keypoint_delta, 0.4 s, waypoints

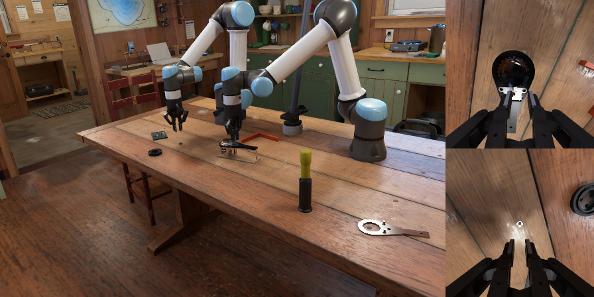R -271 551 1664, 0 100 0, -91 0 -41, 18. L 12 541 1445, 0 100 1, 48 -1 88, 27. Camera 641, -3 38 92, 100 8 0

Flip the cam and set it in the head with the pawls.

R500558500 L500451501500500501500500501
